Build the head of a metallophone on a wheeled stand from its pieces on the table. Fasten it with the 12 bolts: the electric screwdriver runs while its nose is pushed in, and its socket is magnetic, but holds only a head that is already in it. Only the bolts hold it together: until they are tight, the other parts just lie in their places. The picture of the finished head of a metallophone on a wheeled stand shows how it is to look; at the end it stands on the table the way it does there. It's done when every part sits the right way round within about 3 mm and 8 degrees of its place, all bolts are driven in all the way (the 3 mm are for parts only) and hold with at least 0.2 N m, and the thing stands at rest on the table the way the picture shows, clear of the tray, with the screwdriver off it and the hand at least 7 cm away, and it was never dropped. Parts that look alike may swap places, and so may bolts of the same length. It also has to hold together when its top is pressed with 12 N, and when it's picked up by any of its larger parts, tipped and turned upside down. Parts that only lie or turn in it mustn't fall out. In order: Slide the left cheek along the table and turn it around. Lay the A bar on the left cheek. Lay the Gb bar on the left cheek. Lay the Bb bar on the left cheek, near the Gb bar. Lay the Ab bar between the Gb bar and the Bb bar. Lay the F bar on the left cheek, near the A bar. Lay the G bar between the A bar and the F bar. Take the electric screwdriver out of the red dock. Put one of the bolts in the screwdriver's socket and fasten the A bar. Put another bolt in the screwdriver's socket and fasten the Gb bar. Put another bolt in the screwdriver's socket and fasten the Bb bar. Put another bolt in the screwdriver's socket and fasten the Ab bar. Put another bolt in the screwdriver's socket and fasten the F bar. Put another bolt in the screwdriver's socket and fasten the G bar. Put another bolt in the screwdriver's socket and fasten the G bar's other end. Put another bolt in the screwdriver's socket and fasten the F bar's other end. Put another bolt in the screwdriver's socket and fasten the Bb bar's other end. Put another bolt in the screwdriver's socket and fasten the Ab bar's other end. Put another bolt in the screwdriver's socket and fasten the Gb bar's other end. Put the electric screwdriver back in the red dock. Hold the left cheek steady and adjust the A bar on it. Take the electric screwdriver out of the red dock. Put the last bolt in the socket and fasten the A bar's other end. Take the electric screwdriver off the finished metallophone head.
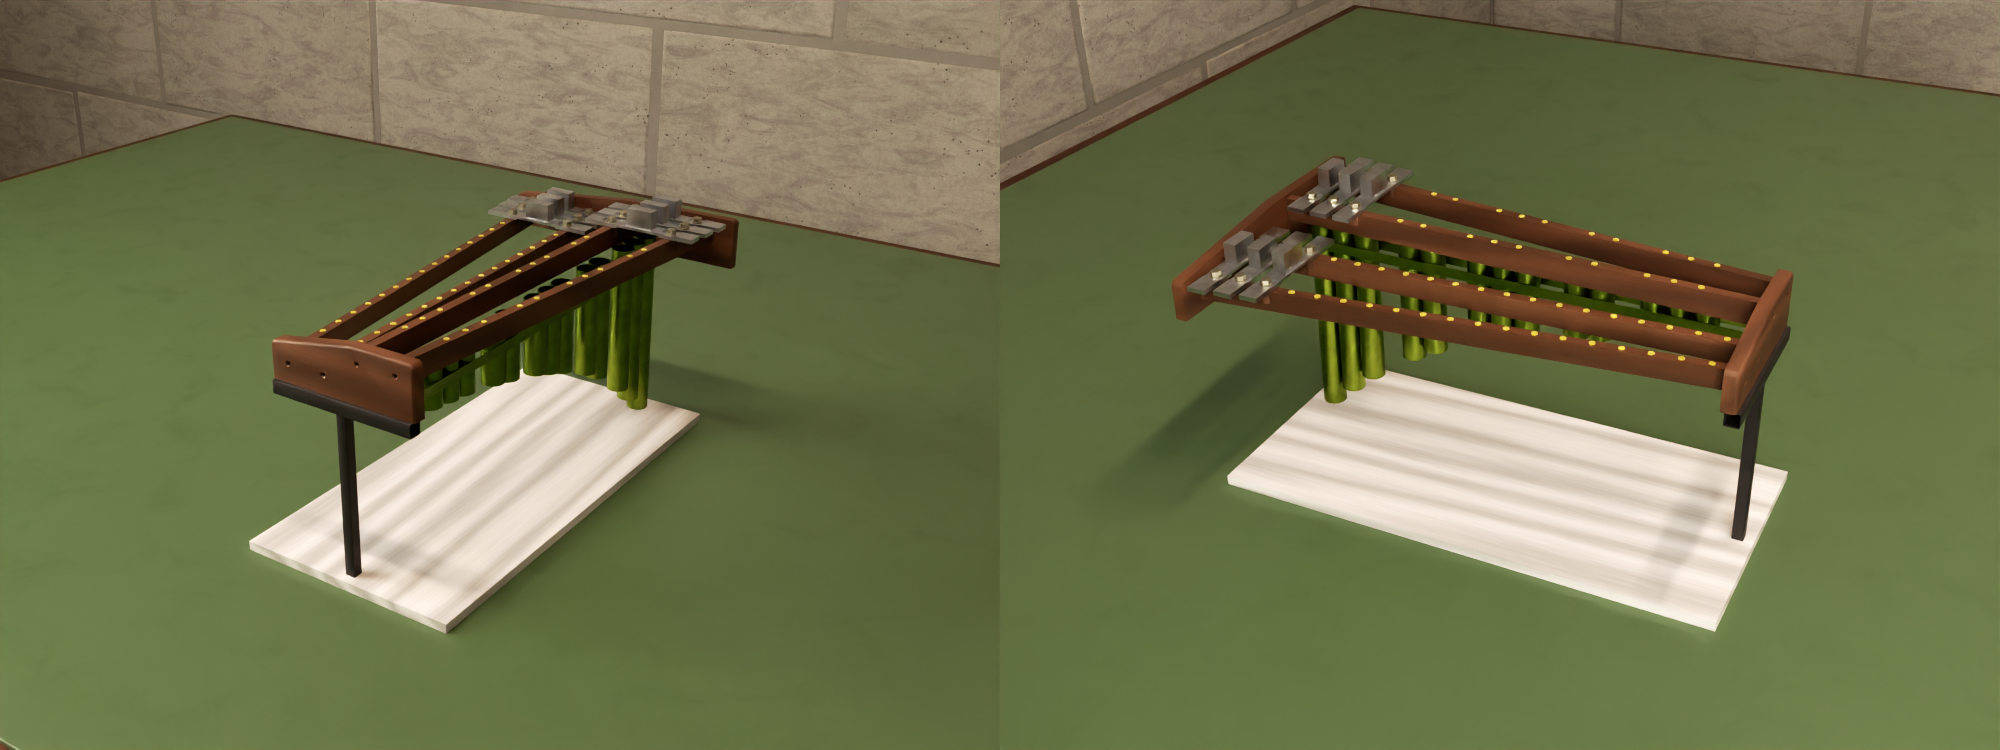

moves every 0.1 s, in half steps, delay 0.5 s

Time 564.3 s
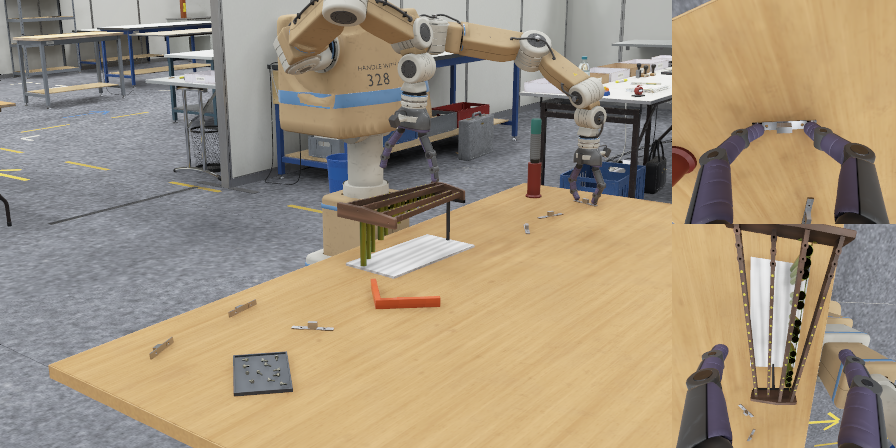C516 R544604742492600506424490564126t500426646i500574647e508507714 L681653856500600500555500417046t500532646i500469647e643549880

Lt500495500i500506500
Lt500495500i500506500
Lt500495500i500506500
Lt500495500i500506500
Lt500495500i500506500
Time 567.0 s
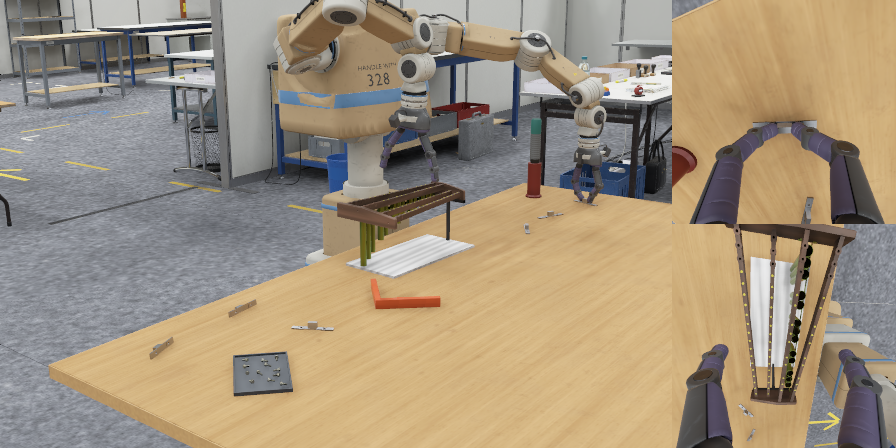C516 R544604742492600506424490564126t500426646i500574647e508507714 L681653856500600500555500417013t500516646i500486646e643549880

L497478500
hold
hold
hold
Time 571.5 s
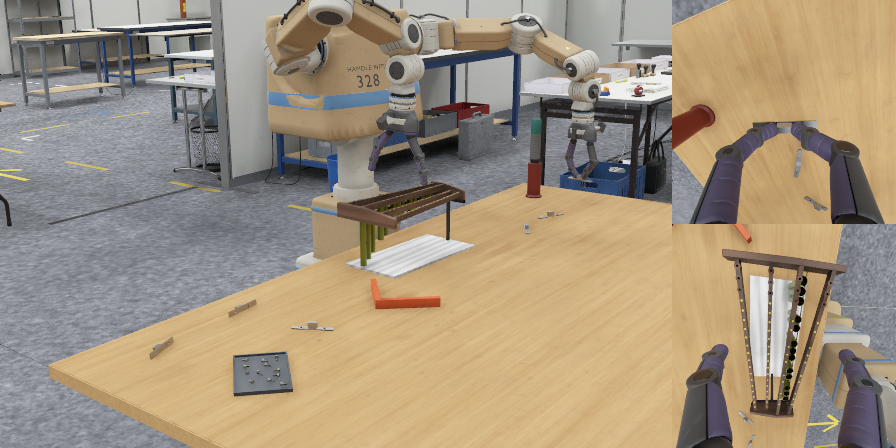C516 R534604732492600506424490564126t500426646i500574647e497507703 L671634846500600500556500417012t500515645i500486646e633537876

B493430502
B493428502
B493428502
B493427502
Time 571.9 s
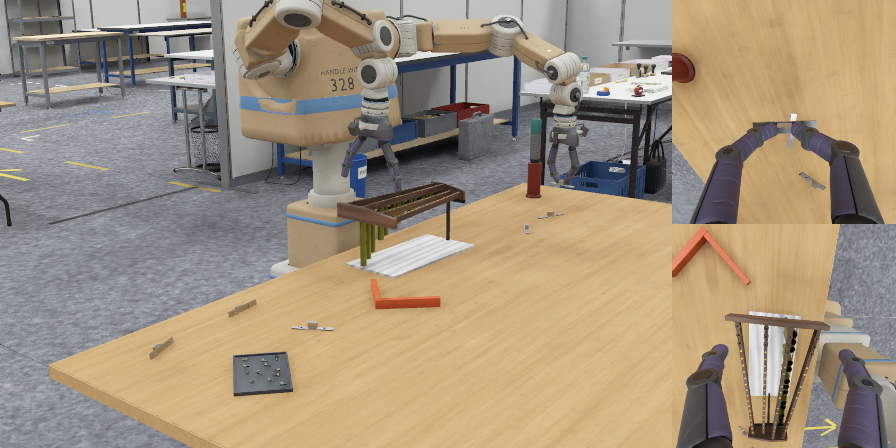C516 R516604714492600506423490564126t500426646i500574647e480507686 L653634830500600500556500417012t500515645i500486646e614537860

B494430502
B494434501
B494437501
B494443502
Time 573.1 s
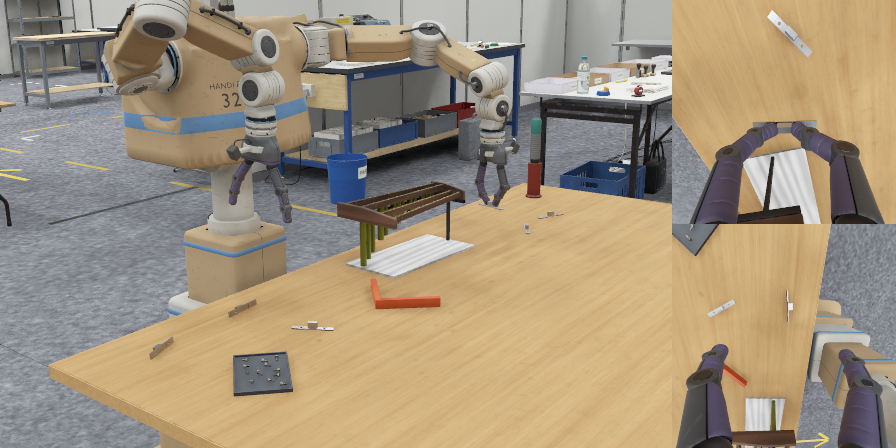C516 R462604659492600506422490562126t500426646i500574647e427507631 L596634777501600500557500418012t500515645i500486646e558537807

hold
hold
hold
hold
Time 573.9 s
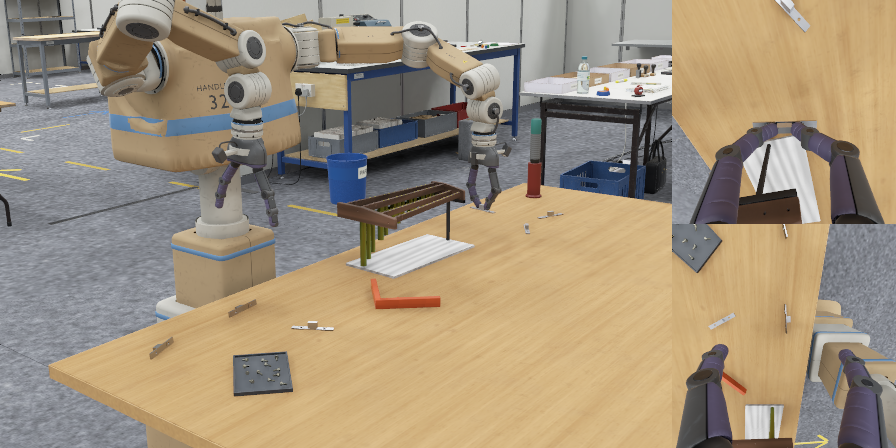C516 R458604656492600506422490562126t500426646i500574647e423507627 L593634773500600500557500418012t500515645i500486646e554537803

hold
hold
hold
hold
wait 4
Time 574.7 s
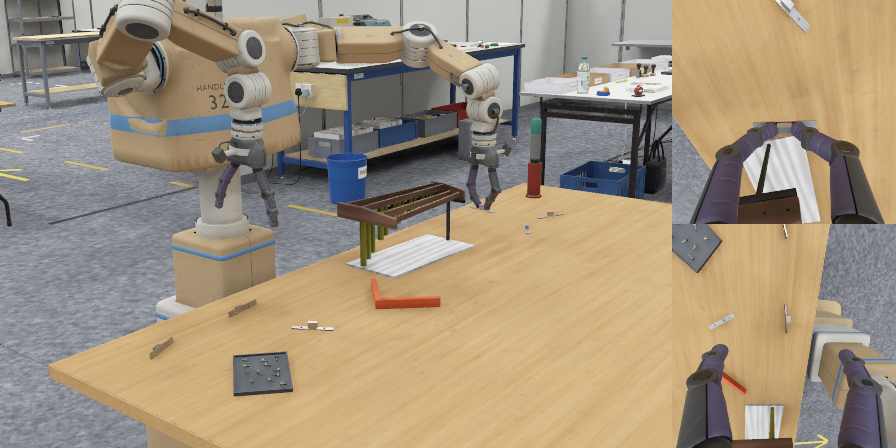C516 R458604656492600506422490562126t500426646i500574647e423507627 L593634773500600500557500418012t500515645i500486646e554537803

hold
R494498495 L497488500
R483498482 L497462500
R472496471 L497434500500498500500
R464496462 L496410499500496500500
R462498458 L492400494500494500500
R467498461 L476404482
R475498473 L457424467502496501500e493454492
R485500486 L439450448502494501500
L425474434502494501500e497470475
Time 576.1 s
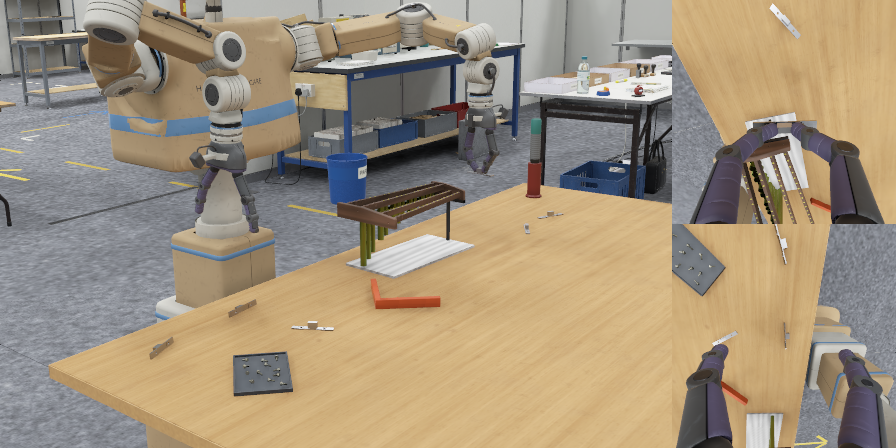C516 R449604645492600506422490562126t500426646i500574647e410508622 L587607768501600500561499421012t500515645i500486646e552522807

R496498502 L424498428499496502500e497488439
L425496430499494502500
L429494432499494502500e490488431
L427496431499494502500
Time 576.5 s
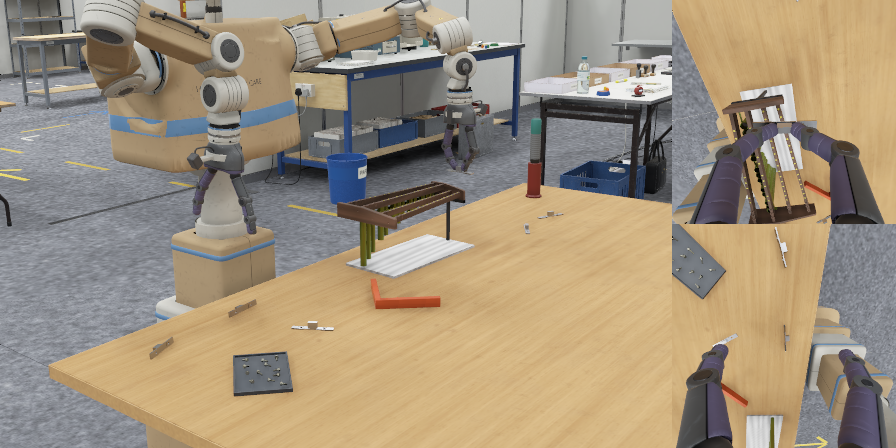C516 R449604644492600506422490562126t500426646i500574647e410508622 L572605753501600500564500423012t500515645i500486646e552518799

L425498430
L425500430500496500500
L427500431500494500500
L435504440
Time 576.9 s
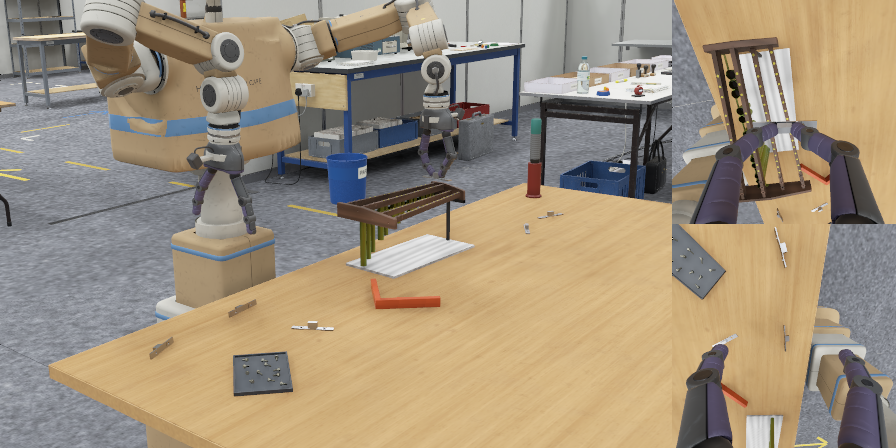C516 R448604644492600506422490562126t500426646i500574647e410508622 L555605736501600500568499426012t500515645i500486646e551516786

L457516464499498502500
L478526483499498502500
L492518497
L499504502
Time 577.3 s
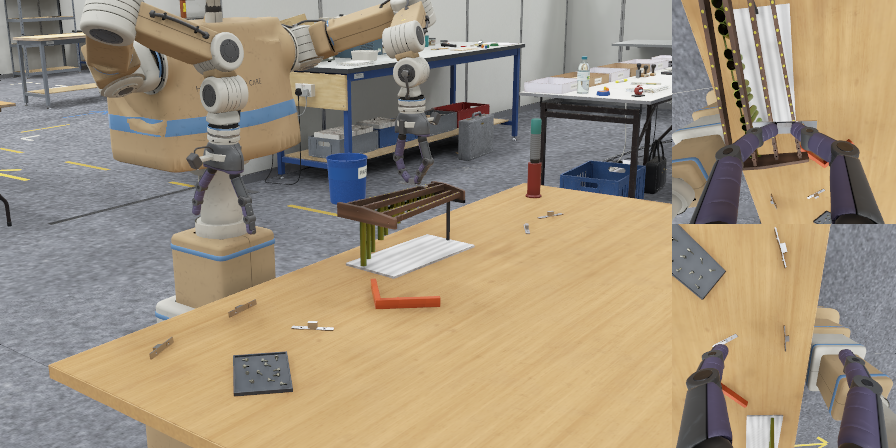C516 R448604644492600506422490562126t500426646i500574647e410508622 L539606720501600501570499429012t500515645i500486646e547516770

hold
hold
hold
hold
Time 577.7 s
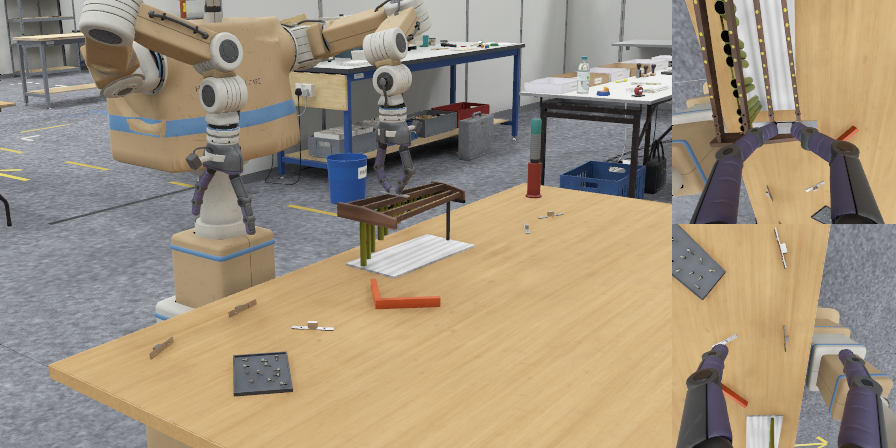C516 R448604644492600506422490562126t500426646i500574647e410508622 L533610715501600501571500430012t500515645i500486646e545519763

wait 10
L498500503
L498514503500498500500
L498528503500496500500
L499530502
L499526502
L499520502498500499500
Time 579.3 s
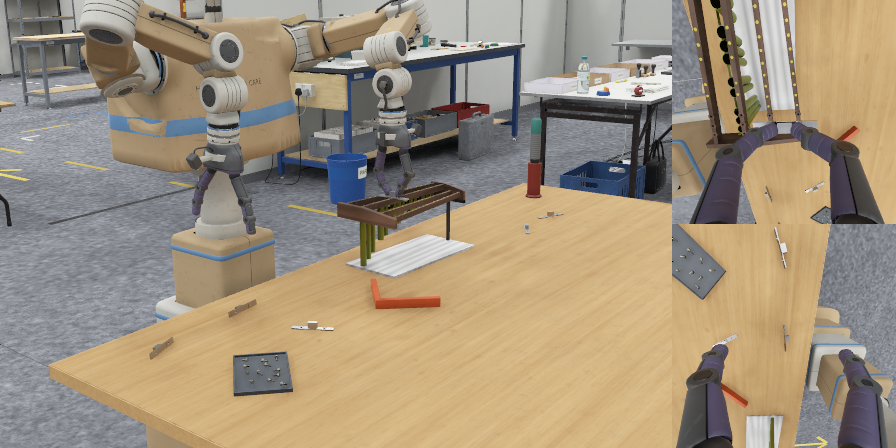C516 R448604644492600506422490562126t500426646i500574647e410508622 L533610715501600500571500430012t500515645i500486646e545519763

L499516502e498506493
L499508502
hold
Li500514495
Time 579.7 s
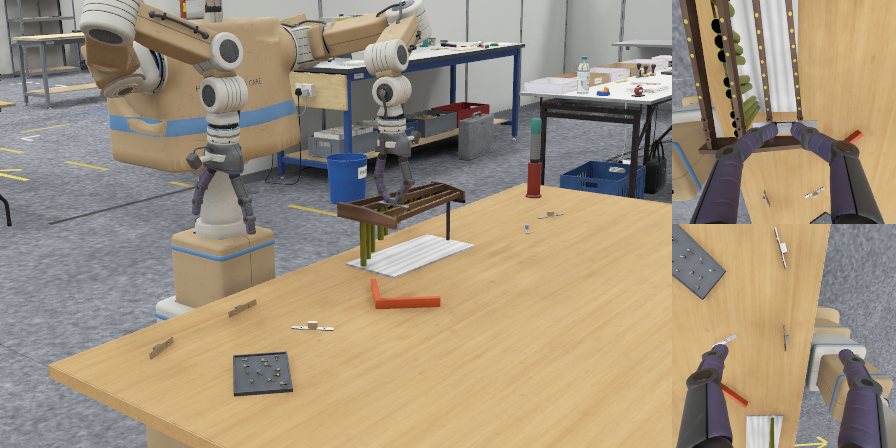C516 R448604644492600506422490562126t500426646i500574647e410508622 L533616715500600500573500431012t500515645i500486646e545523762

hold
hold
hold
hold
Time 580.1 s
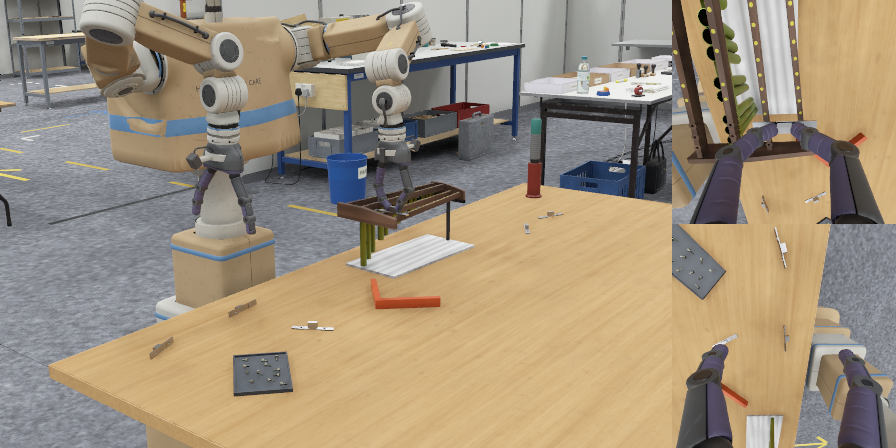C516 R448604644492600506422490562126t500426646i500574647e410508622 L533619714501600500573499431012t500515645i500486646e545524761

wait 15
L498498503500502500500
hold
L499498504
L499498504
hold
hold
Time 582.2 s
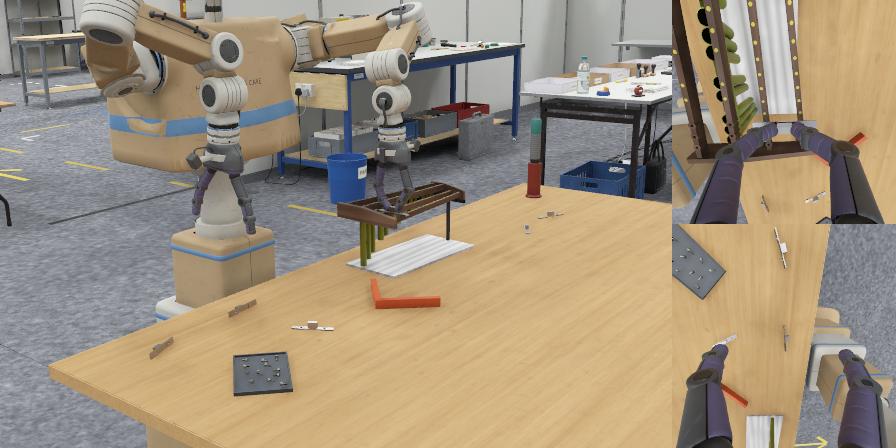C516 R448604644492600506422490562126t500426646i500574647e410508622 L533619715501600500572499431012t500515645i500486647e545524761

hold
hold
hold
hold
hold
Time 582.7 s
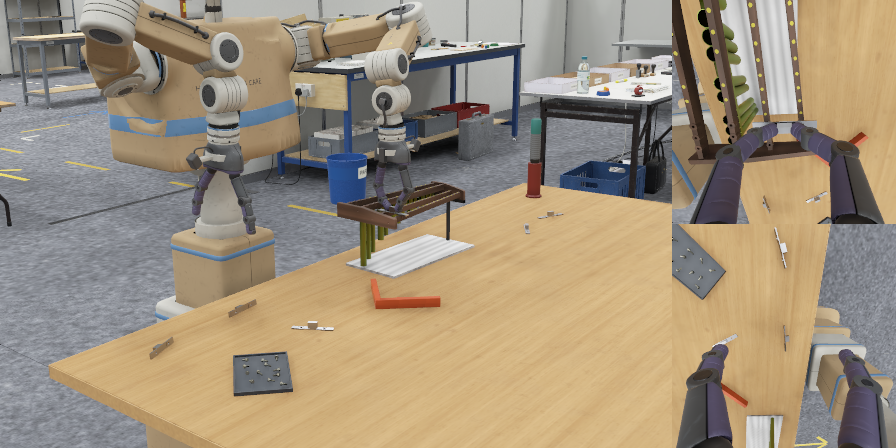C516 R448604644492600506422490562126t500426646i500574647e410508622 L533619715501600500572499431012t500515645i500486647e545524762

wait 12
Lt500495498i500507497
Lt500499500i500501500
Lt500502500i500498500
Lt500504500i500496500
hold
hold
Li500498500
hold
hold
Li500499500
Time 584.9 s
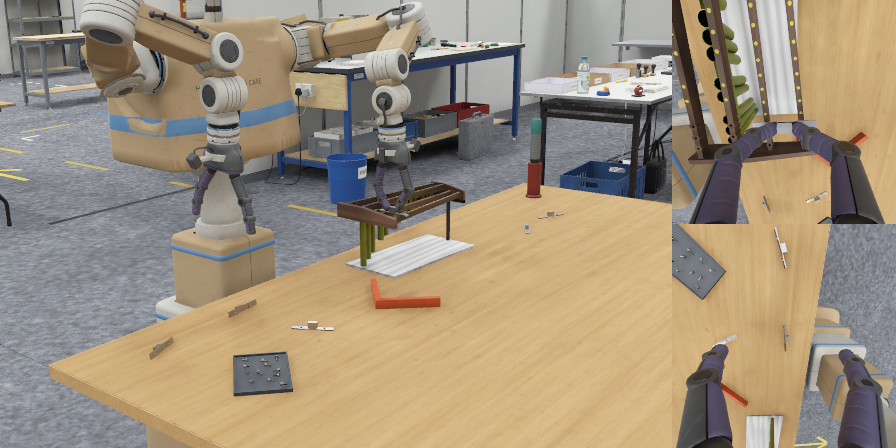C516 R448604644492600506422490562126t500426646i500574647e410508622 L533619715501600500572499431018t500518646i500483647e545524762

L498484503t500502501i500498500
L498458503
L498442503
L498440503
L498456503
L499478502
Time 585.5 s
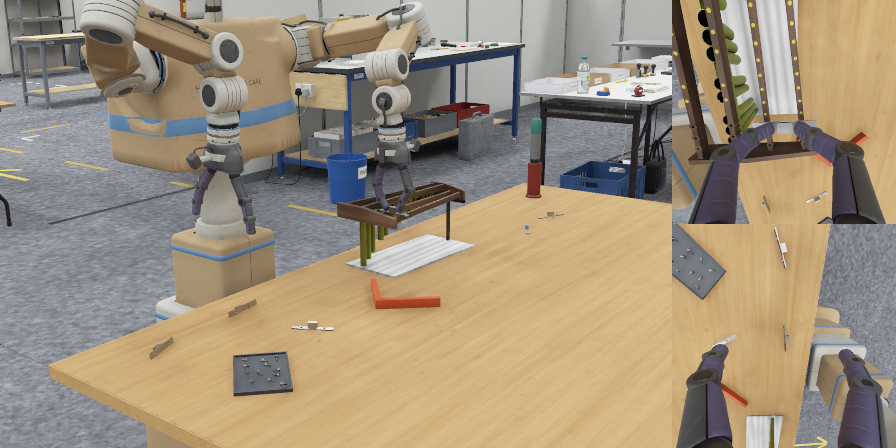C516 R448604644492600506422490562126t500426646i500574647e410508622 L533618715501600500572499431022t500520646i500481647e545523762

hold
L499498502
hold
hold
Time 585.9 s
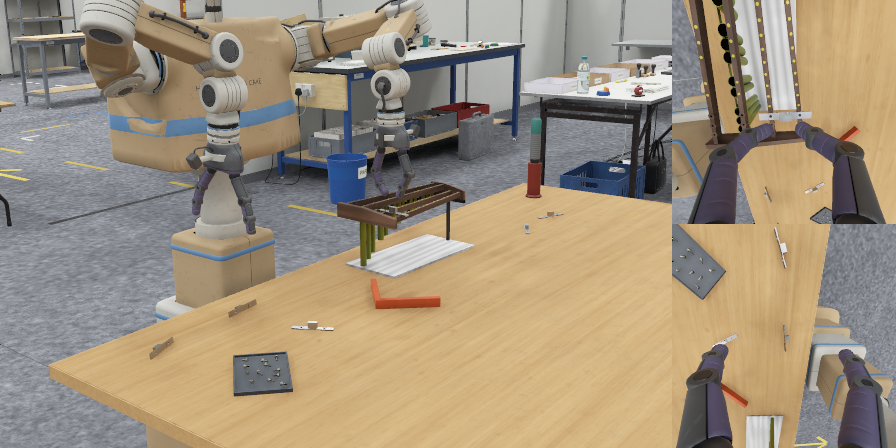C516 R448604644492600506422490562126t500426646i500574647e410508622 L533607715501600500572499431025t500521646i500479647e545517764

hold
hold
hold
hold
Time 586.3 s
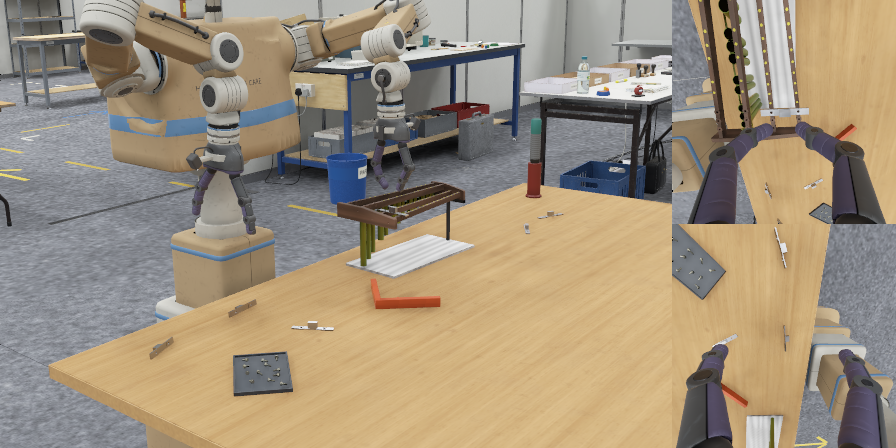C516 R448604644492600506422490562126t500426646i500574647e410508622 L533606715501600500572499431025t500521646i500479647e544516764

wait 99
B502507500
B504519499
B507533498
B510545498
B513554498
B514558498
B514558498
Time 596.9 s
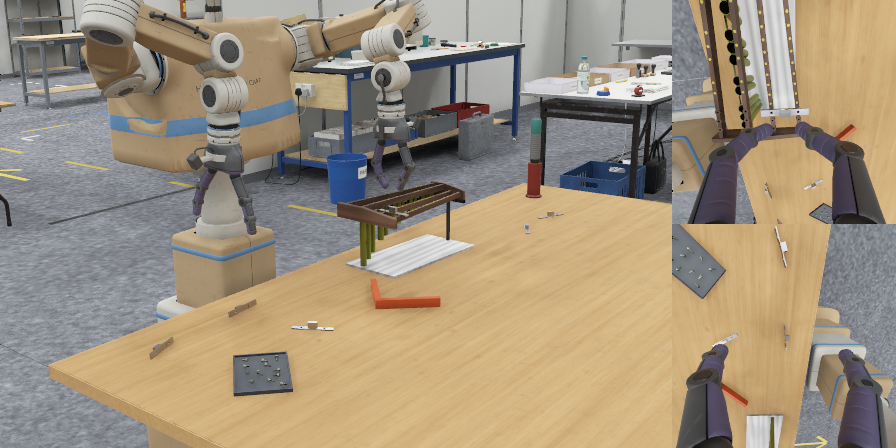C516 R450605645493600507423490562126t500426646i500574647e413508624 L535606716501600500572499430025t500521646i500479647e547516766

B512553498
B511547498
B508536498
B505520499
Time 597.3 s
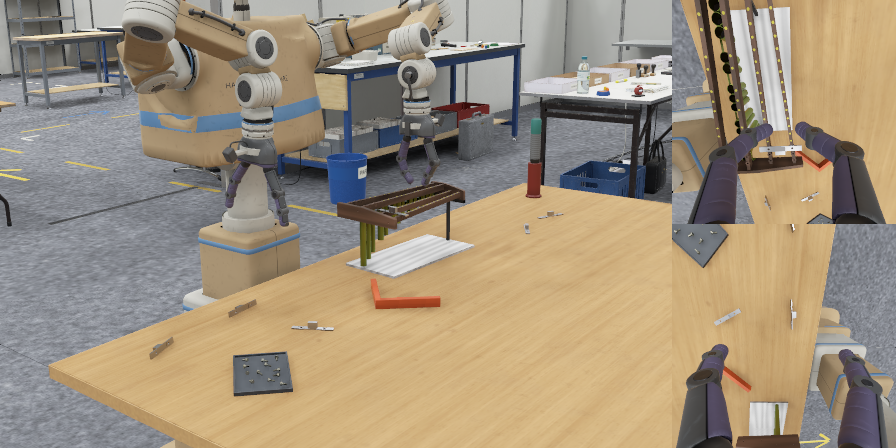C516 R471604662492600506423490563126t500426646i500574647e430508638 L556607732501600500571499430025t500521646i500479647e565516779

hold
hold
hold
hold
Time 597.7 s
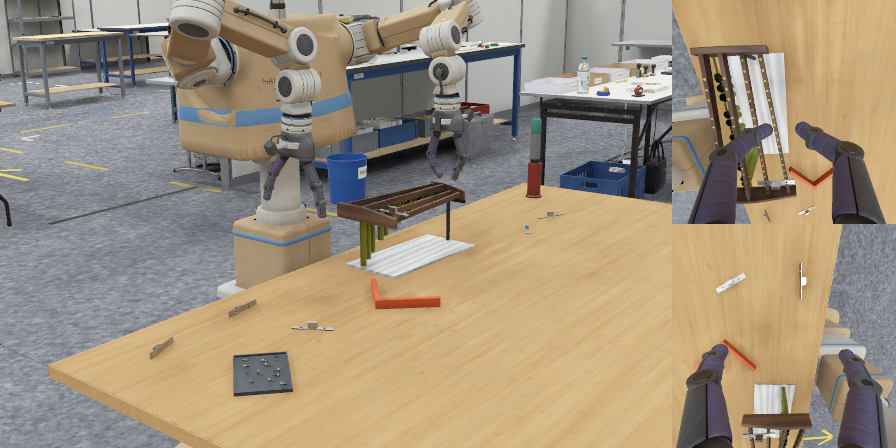C516 R484604672492600506423490563126t500426646i500574647e444508650 L569607742501600500571499430025t500521646i500479647e581516790

hold
hold
hold
hold
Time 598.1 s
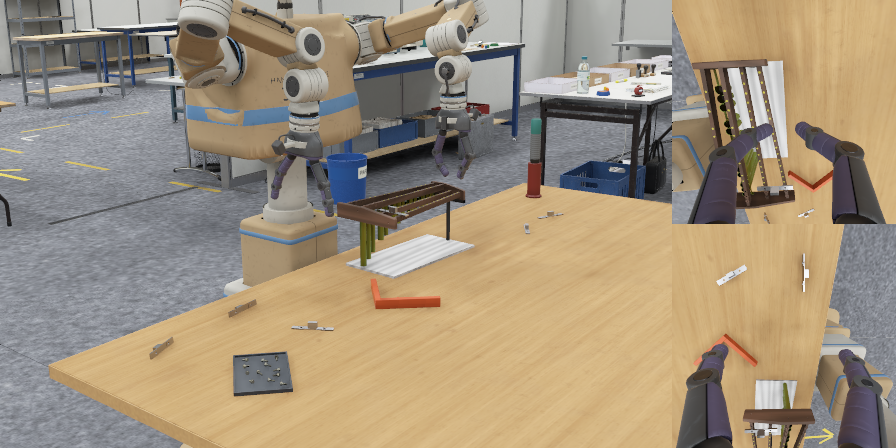C516 R484604672493600506423490563126t500426646i500574647e446508651 L570606742501600500571499429025t500521646i500479647e582516791

hold
hold
hold
hold
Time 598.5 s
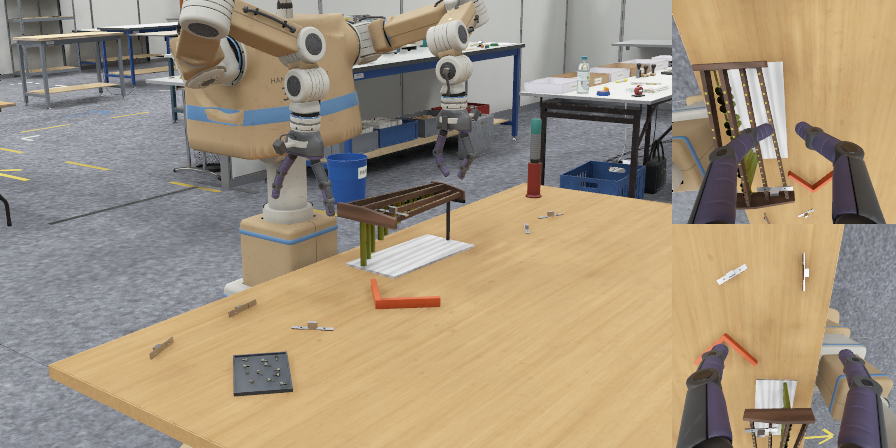C516 R485604672492600506423490563126t500426646i500574647e446508651 L570606742501600500571499430025t500521646i500479647e582516791

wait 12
L500496503t500505500i500495500
L508486509500492500500t500510500i500490500e499486507
L520476520500482500500e500474520
L537488537500466500500
L552506553500448500500
L568520565500434500500
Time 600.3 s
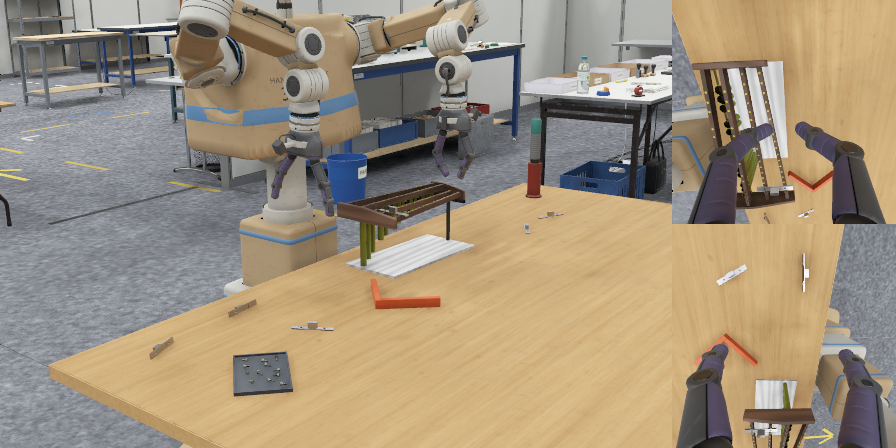C516 R485604672492600506423490563126t500426646i500574647e446508651 L570606742501600500571499430030t500524647i500477647e582516791

L576528569500426500500
L576530569500426500500
L575530570500424497500e519524560
L573528572500424497500
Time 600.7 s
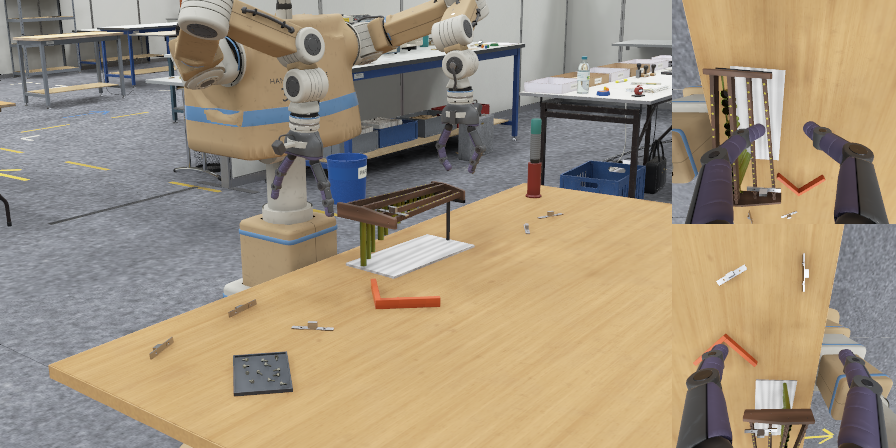C516 R484604672493600506423490563126t500426646i500574647e446508651 L579605750501600500589499454045t500531646i500470647e585514798

L573528572501424498500
L575530573500424500500
L575532573500424500500
L573532572501426498500
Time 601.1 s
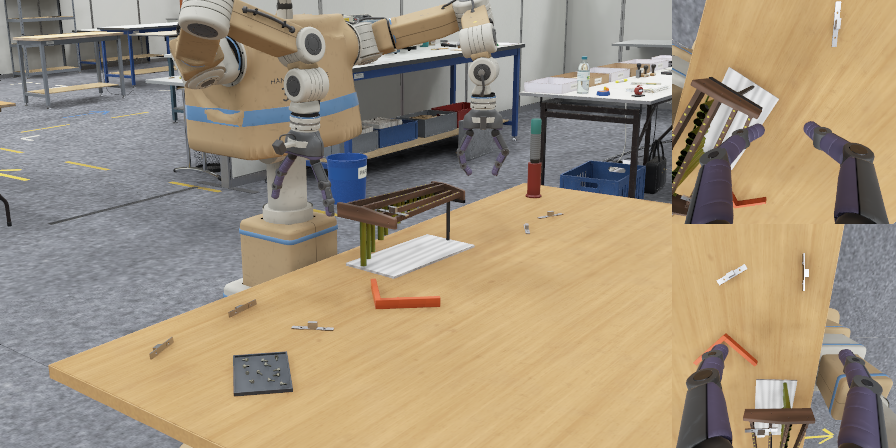C516 R485604672492600506423490563126t500426646i500574647e446508651 L594611763501600500600499500045t500531646i500469647e590520813

L573534572501424498500
L563548562500424497500
L550564546500426497500
L529574528500432497500
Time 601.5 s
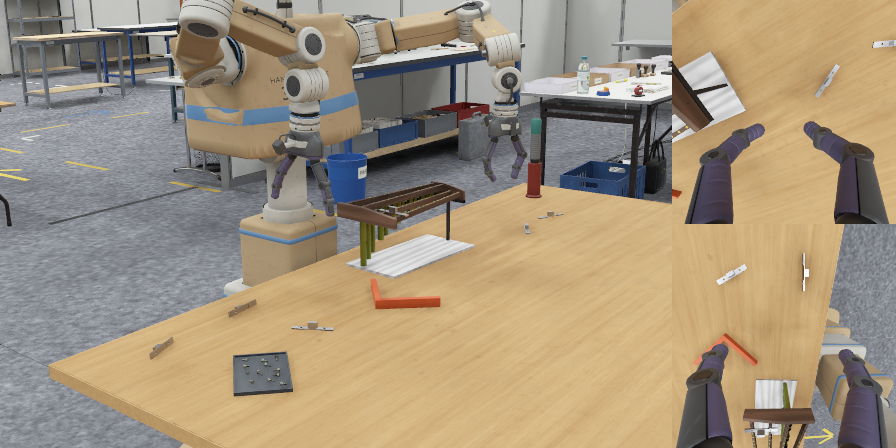C516 R485604673492600506423490563126t500426646i500574647e446508650 L612619780500600501581500559045t500531646i500469647e592526824

L508576509500442497500
L497566500500458497500
L496550499501474498500
L496526499
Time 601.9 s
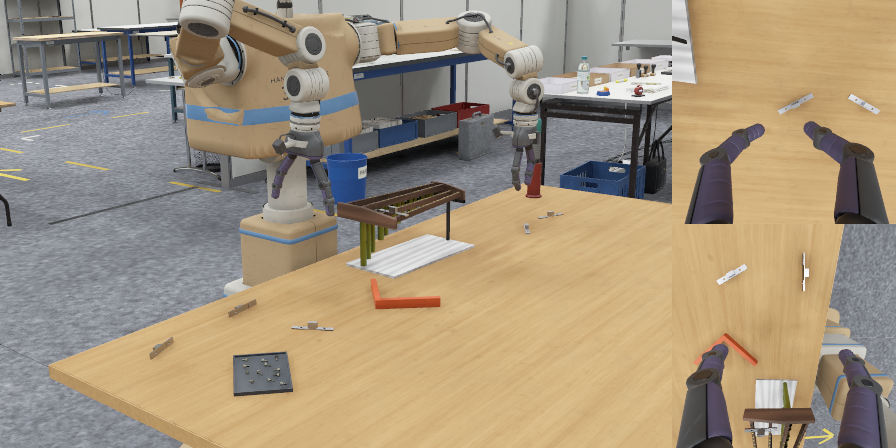C516 R485604673492600506423490563126t500426646i500574647e446508650 L624629792499600501544500590045t500531646i500469647e593535829

L496508499498498499500
hold
hold
hold
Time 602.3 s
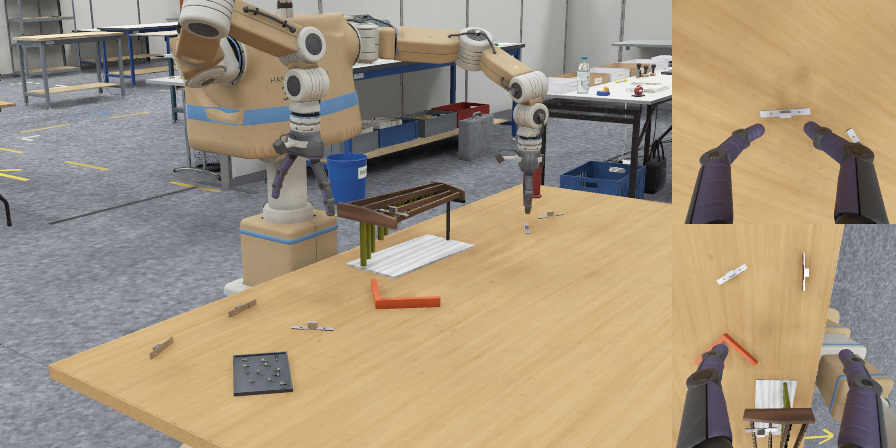C516 R485604673492600506423490563126t500426646i500574647e446508650 L626643793500600501512499599045t500531646i500469647e592544826

hold
hold
hold
hold
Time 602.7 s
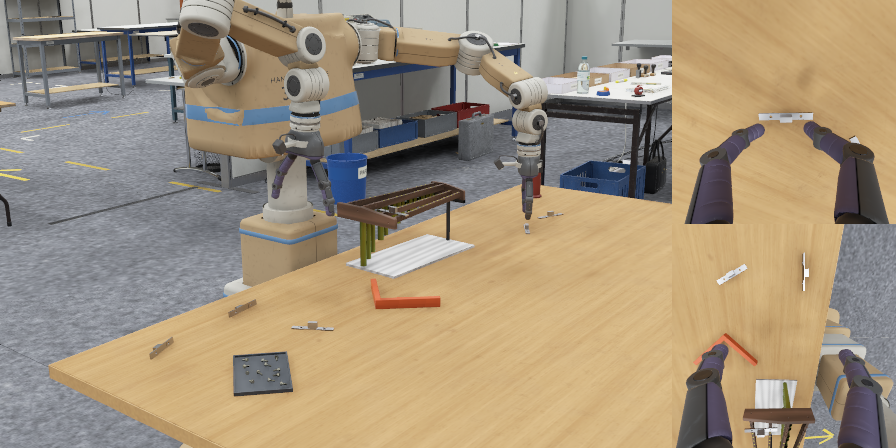C516 R485604673492600506423490563126t500426646i500574647e446508651 L625645793500600501511499599045t500531646i500469647e592545826

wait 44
L499500502
L499514504500502500500
L498528506500504500500
L498530503
L498524503
L498518503
L496514502
hold
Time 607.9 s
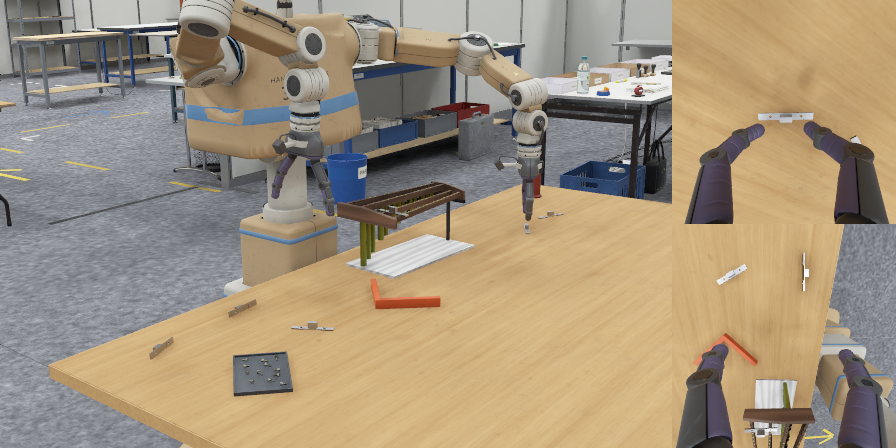C516 R485604673492600506423490563126t500426646i500574647e446508650 L626648794500600501513499599045t500531646i500469647e592547825

hold
hold
Li500499500
hold
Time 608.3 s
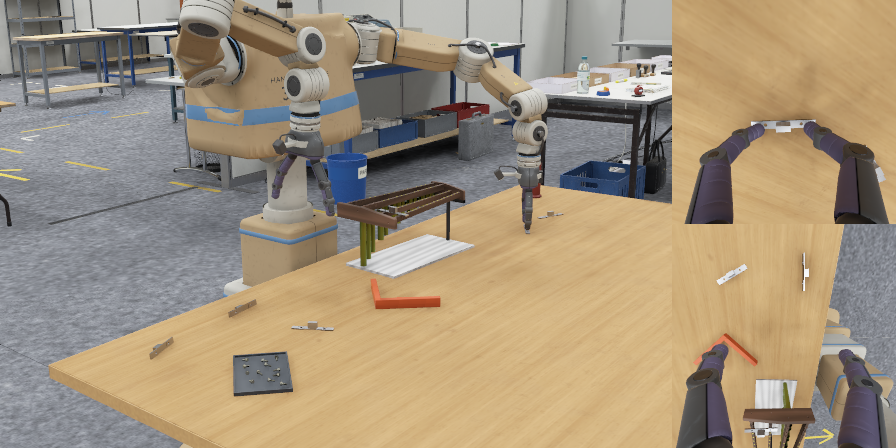C516 R485604673492600506423490563126t500426646i500574647e446508651 L626653794500600501513499599045t500531646i500469647e592551823

hold
L496500502
L497502500
L497496500i500499500
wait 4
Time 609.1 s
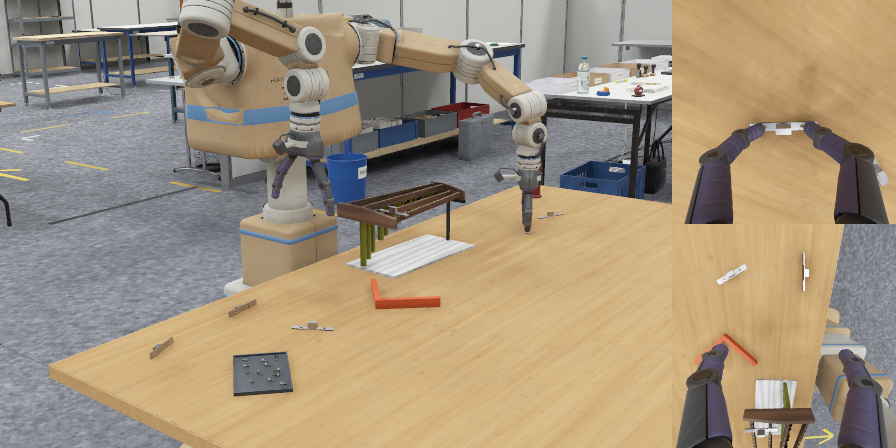C516 R485604673492600506423490563126t500426646i500574647e446508651 L626653794500600500513500599045t500531646i500469646e592551823

hold
hold
hold
hold
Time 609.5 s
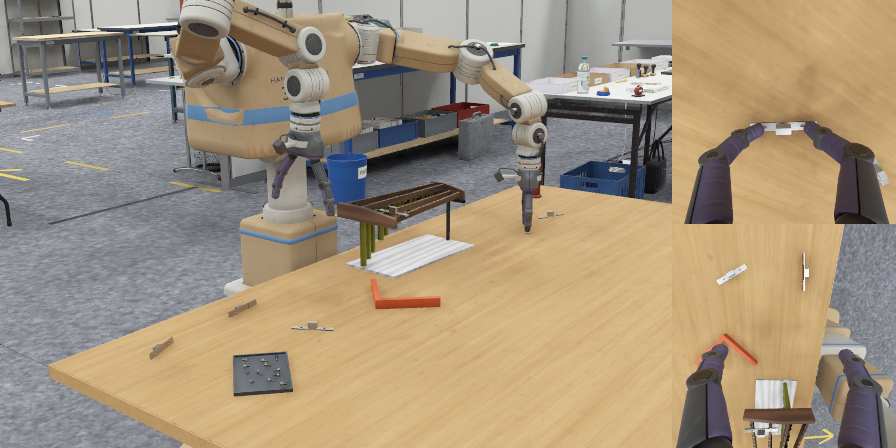C516 R485604673492600506423490563126t500426646i500574647e446508651 L626653794500600501513499599046t500531646i500469646e592551823

hold
L497494500500502500500
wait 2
Lt500498499i500501500
Lt500494499i500505500
Lt500495500
Lt500496500i500505500
Lt500496500i500505500
Lt500495500i500504500
Li500505500
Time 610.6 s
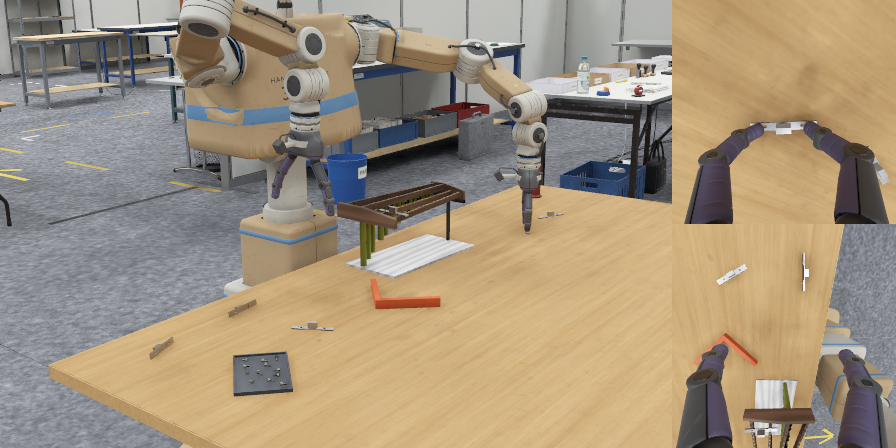C516 R485604673492600506423490563126t500426646i500574647e446508650 L626653794500600501514499599043t500529646i500470646e592551823

Lt500496500i500504500
Lt500495500i500504500
Li500504500
Lt500496500i500504500
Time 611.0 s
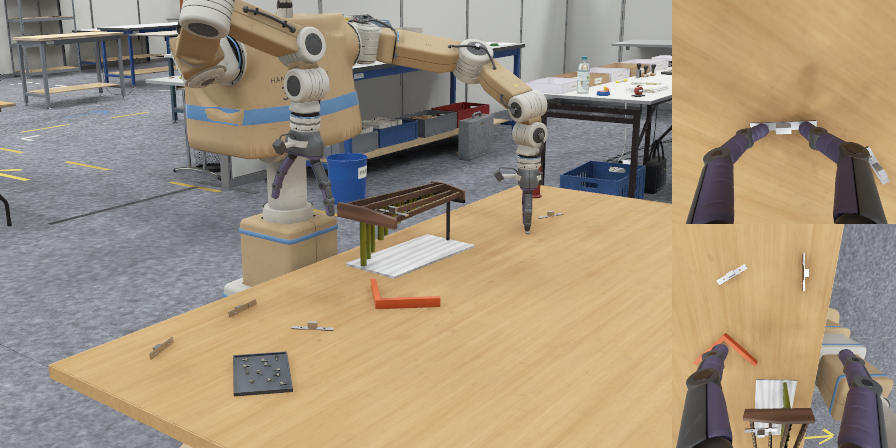C516 R485604673492600506423490563126t500426646i500574647e446508650 L626653794500600501514499599031t500524646i500476646e592551823

Lt500495500i500504500
Li500504500
Lt500495500i500505500
Lt500498499i500504499
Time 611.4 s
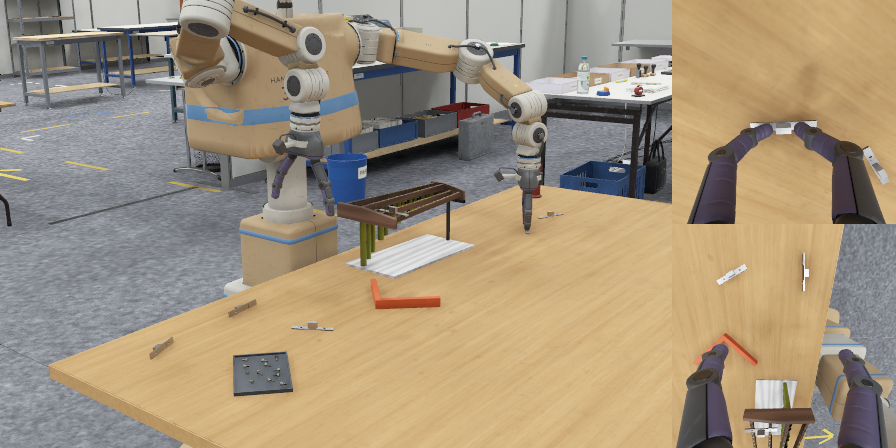C516 R485604673492600506423490563126t500426646i500574647e446508650 L626653794500600501514499599021t500518646i500480646e592551823

Lt500495497i500509496
Lt500491496i500515494
Lt500491496i500514494
Lt500490496
hold
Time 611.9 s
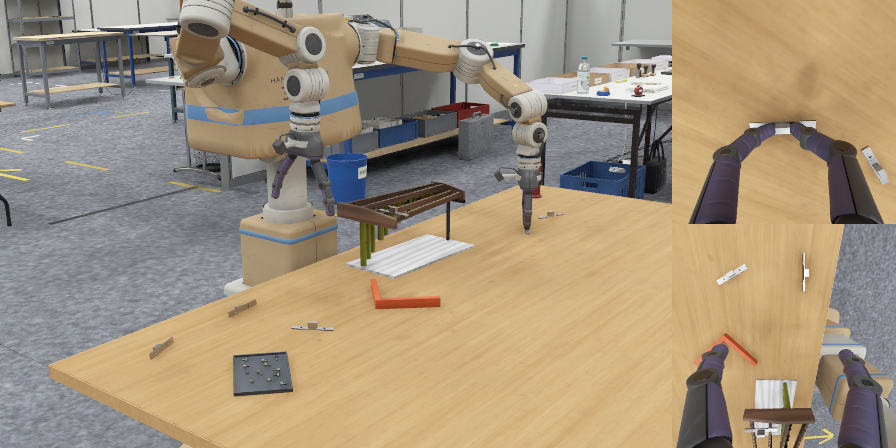C516 R485604673492600506423490563126t500426646i500574647e446508651 L626653794500600501514499599014t500514647i500483647e592551823

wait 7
L496494502
L497480500
L497462500
L496454499
L496456502
L497470500
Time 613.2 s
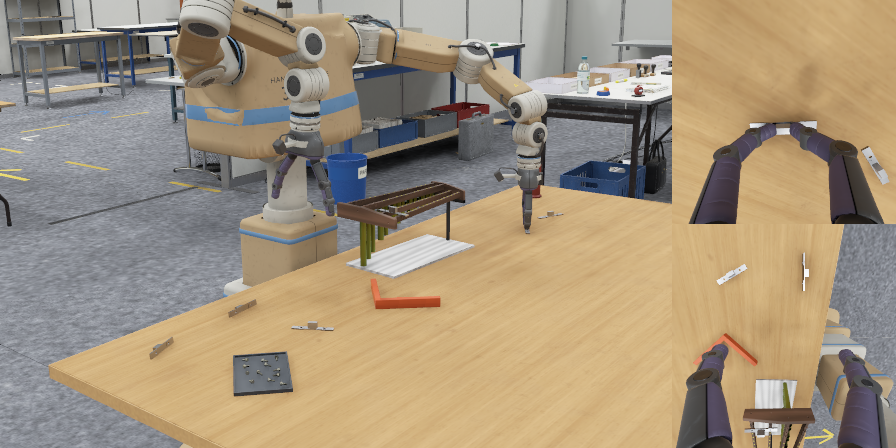C516 R485604673492600506423490563126t500426646i500574647e446508650 L626653794500600501514499599013t500514645i500485646e592550823

L497486500
hold
hold
hold
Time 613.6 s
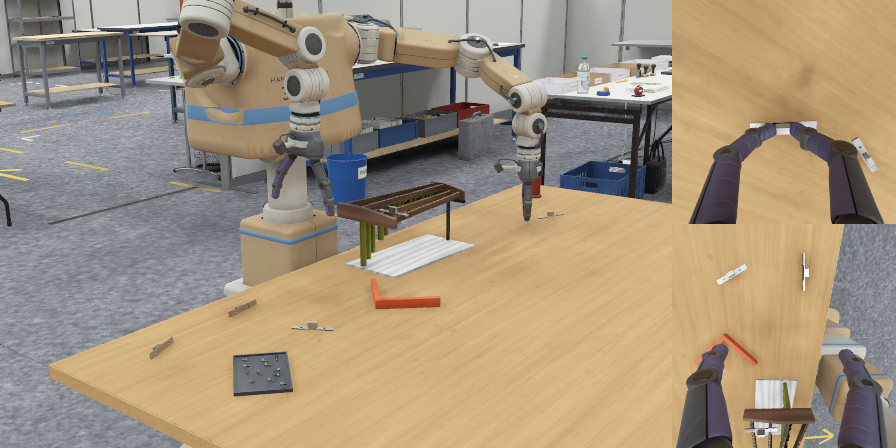C516 R485604673492600506423490563126t500426646i500574647e446508650 L626644794500600500514500599013t500514645i500485646e592546827

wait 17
L497492500
L497468500
L496440502
L497414500
L499398502
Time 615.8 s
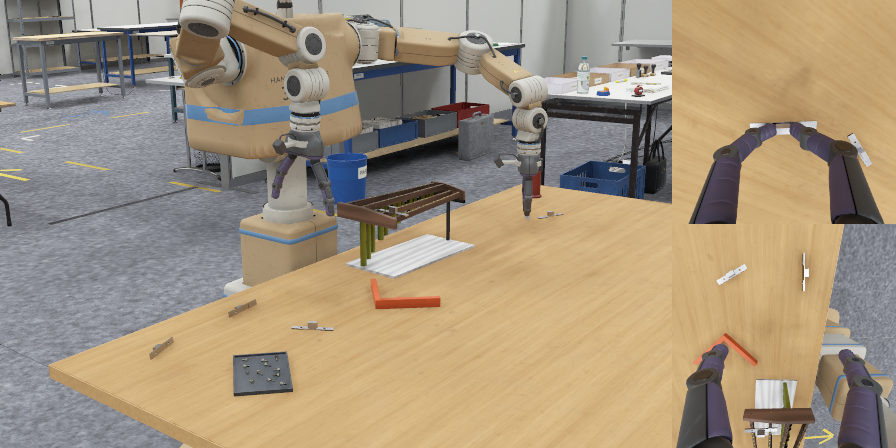C516 R485604673492600506423490563126t500426646i500574647e446508651 L625644794500600501514499599013t500514645i500485646e592545827

L498396499e499438502
L496404499e496434495
L497418498
L496436502e495462494
